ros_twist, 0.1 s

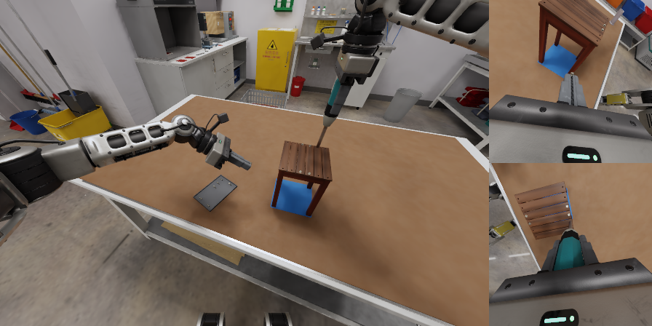R 536 -239 340, 1 0 -100, 96 -27 1, 34. L 479 -6 177, -8 -82 -56, -99 -2 17, 2. Base. Head 0 44. Camera 121 0 531, 72 0 -70, 0 -100 0

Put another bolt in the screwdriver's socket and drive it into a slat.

right_twist: {linear: {x: 0.000, y: 0.000, z: 0.000}, angular: {x: 0.00, y: 0.00, z: 0.00}}
right_gripper: {position: 0.001}
left_twist: {linear: {x: -0.009, y: -0.092, z: 0.077}, angular: {x: -0.61, y: -0.15, z: -0.33}}
left_gripper: {position: 0.000}
cmd_vel: {linear: {x: 0.000, y: 0.000}, angular: {z: 0.00}}
head: {pan: 0.00, tilt: 0.00}
